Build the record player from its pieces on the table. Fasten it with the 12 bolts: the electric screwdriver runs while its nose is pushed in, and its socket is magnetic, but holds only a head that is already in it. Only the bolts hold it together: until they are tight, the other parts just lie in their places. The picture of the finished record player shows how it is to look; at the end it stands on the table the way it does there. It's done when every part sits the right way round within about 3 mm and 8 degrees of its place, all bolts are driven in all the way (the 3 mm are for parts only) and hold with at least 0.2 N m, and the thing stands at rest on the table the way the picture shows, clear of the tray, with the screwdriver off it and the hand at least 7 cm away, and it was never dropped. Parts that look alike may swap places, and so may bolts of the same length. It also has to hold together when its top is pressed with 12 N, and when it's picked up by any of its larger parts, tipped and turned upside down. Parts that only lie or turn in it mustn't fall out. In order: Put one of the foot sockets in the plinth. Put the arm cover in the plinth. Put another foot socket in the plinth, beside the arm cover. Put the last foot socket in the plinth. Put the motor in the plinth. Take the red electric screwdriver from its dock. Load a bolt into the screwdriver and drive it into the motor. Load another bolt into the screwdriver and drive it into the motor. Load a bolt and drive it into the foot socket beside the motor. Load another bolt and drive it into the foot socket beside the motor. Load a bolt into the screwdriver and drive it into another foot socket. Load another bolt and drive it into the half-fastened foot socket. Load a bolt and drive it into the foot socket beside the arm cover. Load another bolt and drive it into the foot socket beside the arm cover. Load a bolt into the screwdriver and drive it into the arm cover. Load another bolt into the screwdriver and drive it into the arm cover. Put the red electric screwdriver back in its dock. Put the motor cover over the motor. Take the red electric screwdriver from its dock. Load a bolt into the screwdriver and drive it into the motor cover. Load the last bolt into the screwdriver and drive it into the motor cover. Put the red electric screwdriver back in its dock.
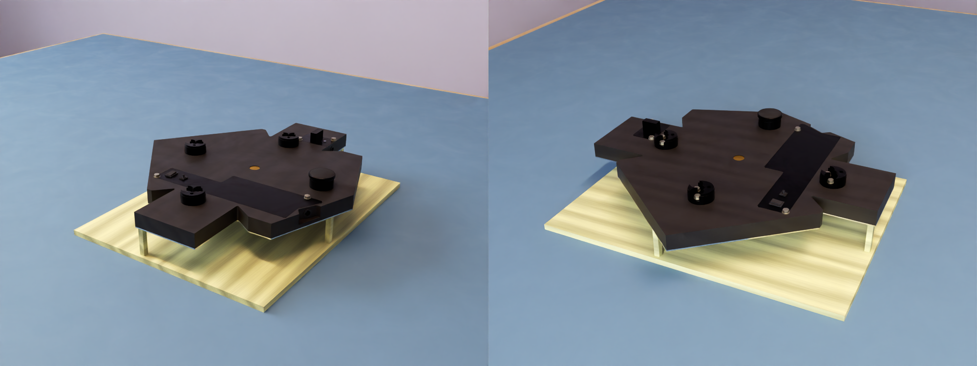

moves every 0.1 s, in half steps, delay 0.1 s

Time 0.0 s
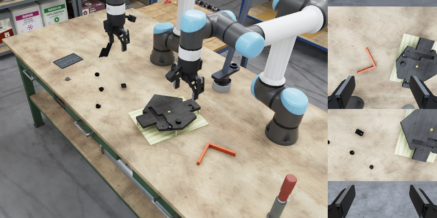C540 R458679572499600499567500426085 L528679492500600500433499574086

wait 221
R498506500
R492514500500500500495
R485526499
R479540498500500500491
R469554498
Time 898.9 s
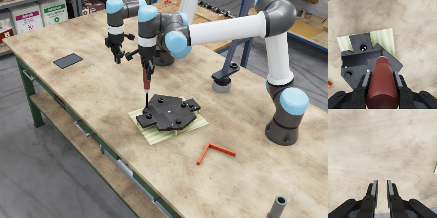C540 R452718608499600500555500416015 L490703555500600500466500594036

hold
hold
hold
hold
hold
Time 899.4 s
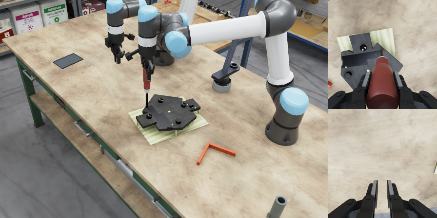C540 R452718608499600500555500416015 L491703555500600500466500594036

hold
hold
hold
hold
hold
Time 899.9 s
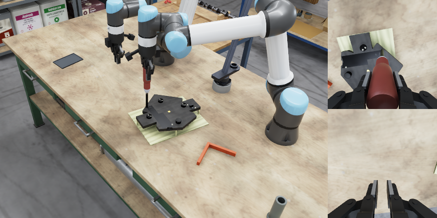C540 R452718608499600500555500416015 L491703555500600500466500594036

hold
hold
hold
hold
hold
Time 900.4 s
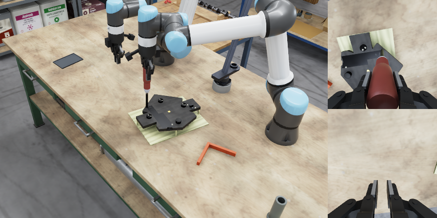C540 R452718608499600500555500416015 L491703555500600500466500594036

hold
hold
hold
hold
hold
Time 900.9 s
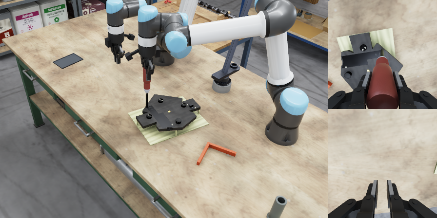C540 R452718608499600500555500416015 L491703555500600500466500594036

hold
hold
hold
hold
hold
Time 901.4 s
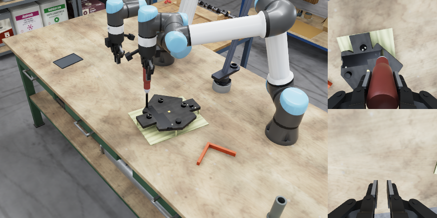C540 R452718608499600500555500416015 L491703555500600500466500594036

hold
hold
hold
hold
hold
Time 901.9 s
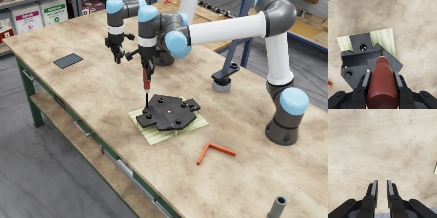C540 R452718608499600500555500416015 L491703555500600500466500594036

hold
hold
hold
hold
hold
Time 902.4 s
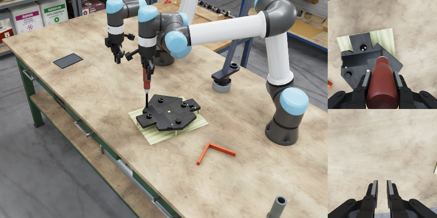C540 R452718608499600500555500416015 L491703555500600500466500594036

hold
hold
hold
hold
hold
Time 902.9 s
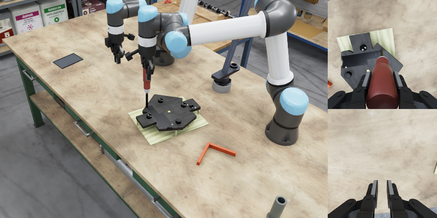C540 R452718608499600500555500416015 L491703555500600500466500594036

hold
hold
hold
hold
hold
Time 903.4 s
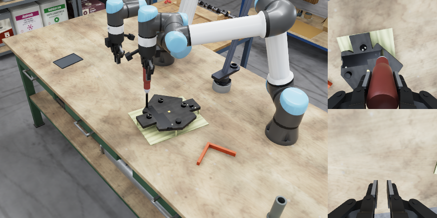C540 R452718608499600500555500416015 L491703555500600500466500594036

hold
hold
hold
hold
hold
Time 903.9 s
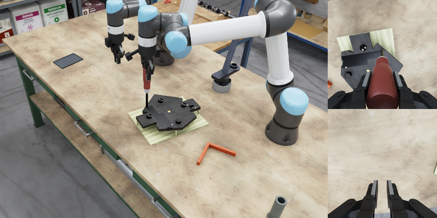C540 R452718608499600500555500416015 L491703555500600500466500594036

hold
hold
hold
hold
hold
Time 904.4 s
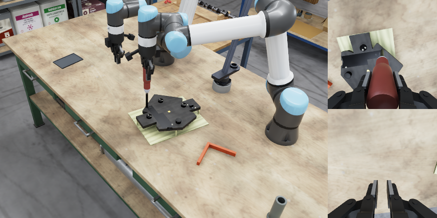C540 R452718608499600500555500416015 L491703555500600500466500594036

hold
hold
hold
hold
hold
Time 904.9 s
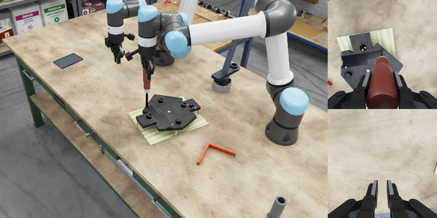C540 R452718608499600500555500416015 L491703555500600500466500594036

hold
hold
hold
hold
hold
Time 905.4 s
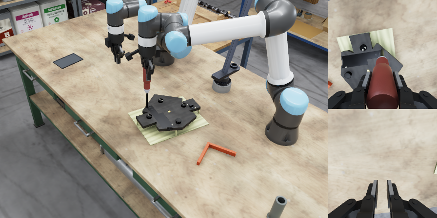C540 R452718608499600500555500416015 L491703555500600500466500594036

hold
hold
hold
L500502500
L500498500
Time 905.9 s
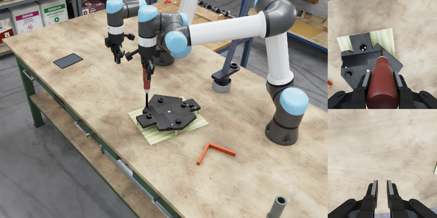C540 R452718608499600500555500416015 L491703555500600500466500594036

L502486500
L502470498
L506452491500498500500
L515444483500496500500
L526450470500494500500
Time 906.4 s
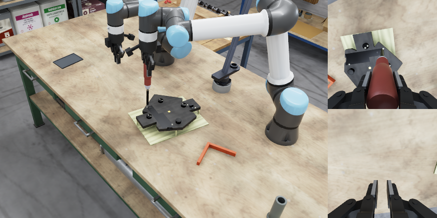C540 R452718608499600500555500416015 L492696553500600500465500594036

L536456456500490500500
L547468443500486500500
L558478435500484500500
L565486429500482500500
L568488426500480498500
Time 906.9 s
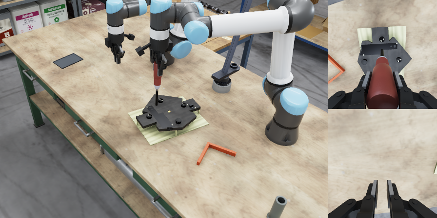C540 R452719608499600500555500416015 L504687539499600501455499589036

L570490426500480498500
L570494424500480498500
L568494424498480498500
L566494427498482498500
L566494427498482500500
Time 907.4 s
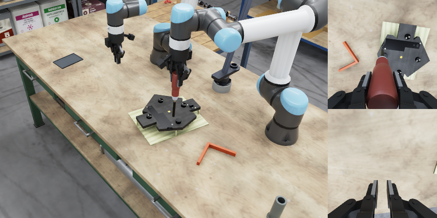C540 R452719608499600500555500416015 L523685519499600501439499579036

L568494424500480500500
L568494424500480498500
L568494422500480498500
L568494424500480498500
L570492424498482498500
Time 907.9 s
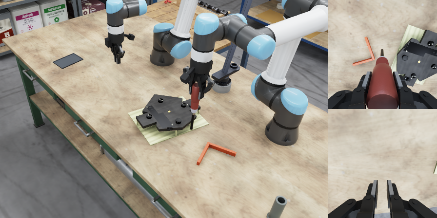C540 R452719608499600500555500416015 L541684498499600501425498566036

L568492424498482498500
L564492423500480498500
L565494421500480498500
L569492420498480498500
L571492420498480498500
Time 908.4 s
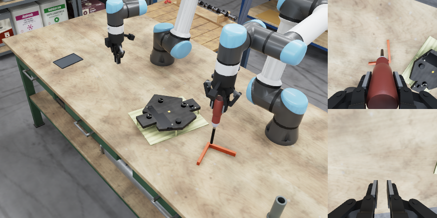C540 R452718608499600500555500416015 L559683477499600501415499552036

L571492422500482498500
L568492424500482498500
L568492422500480498500
L568494422500480498500
L569496422500480500500
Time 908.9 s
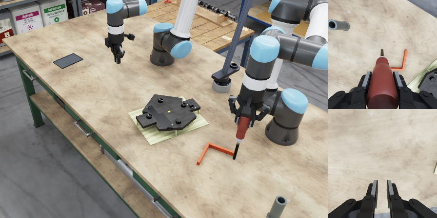C540 R452718608499600500555500416015 L578682456499600501407499536036

L568496424498482500500
L569496422498480498500
L570494424500480498500
L568494424500482498500
L565496429500482498500
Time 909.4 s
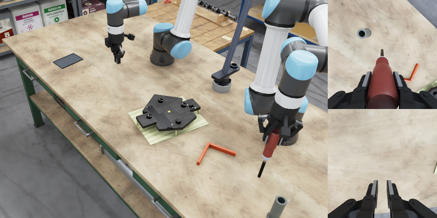C540 R452718608499600500555500416015 L597681435499600501402499518036

L560502436500484498500
L550506445498486500500
L540512455498488500500
L524514470
L513516485500496498500
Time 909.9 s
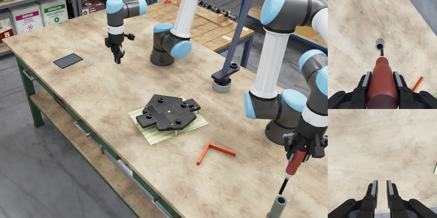C540 R452718608499600500555500416015 L611683420499600500400499505036

L505512493
L502510498
hold
L498502500
hold
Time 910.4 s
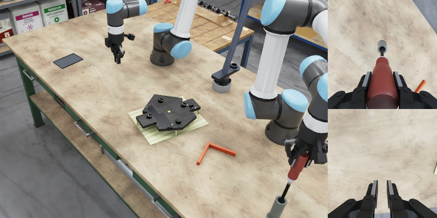C540 R452718608499600500555500416015 L612686419500600500400500504036

hold
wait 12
L500500500
L500502500
L500510500
L502516500
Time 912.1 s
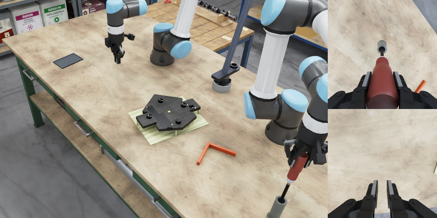C540 R452718608499600500555500416015 L612687419500600500400500504036

L502526500
L500534500
L500544500
L502548500
L502552500
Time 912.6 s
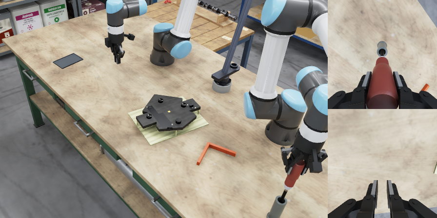C540 R452718608499600500555500416015 L612696419500600500400500504036

L498554500
L498552502
L501546504
L500534502
L500526502
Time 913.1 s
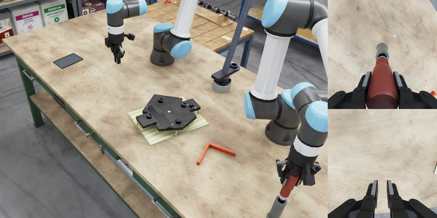C540 R452718608499600500555500416015 L612710419500600500400500504036

L500518502
L500510500
L500506500
L500504500
L500502500
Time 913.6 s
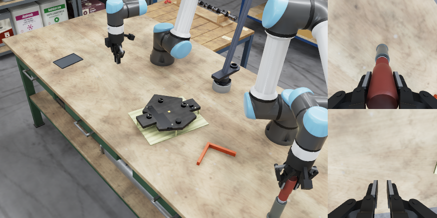C540 R452718608499600500555500416015 L612714419499600500400499504036

hold
hold
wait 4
L500500500500500500522
hold
hold
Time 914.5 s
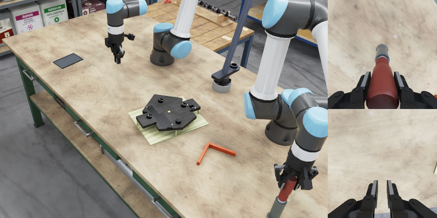C540 R452718608499600500555500416015 L612715419499600500400499504039

hold
hold
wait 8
L500498502
L500492502
L498482500
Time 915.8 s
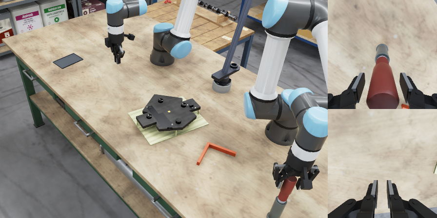C540 R452718608499600500555500416015 L612714419499600500400499504058

L498470498
L500454498
L502440500
L502436500
L500440500
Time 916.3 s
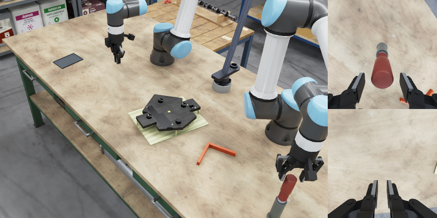C540 R452718608499600500555500416015 L612703419499600499400499504058

L500454500
L502470500
L502486500
hold
hold
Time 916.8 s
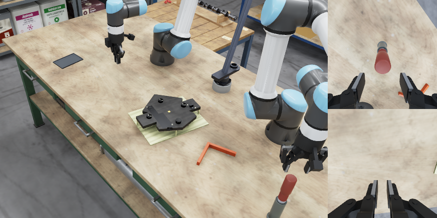C540 R452718608499600500555500416015 L612694419499600500400499504058

hold
hold
hold
hold
hold
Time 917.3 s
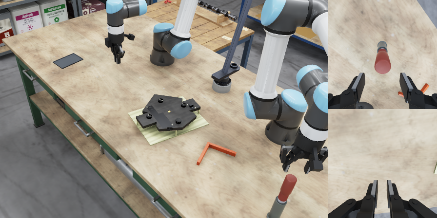C540 R452718608499600500555500416015 L612694419499600500400499504058

hold
hold
hold
hold
hold
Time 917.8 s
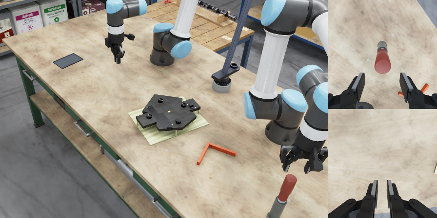C540 R452718608499600500555500416015 L612694419499600500400499504058

done
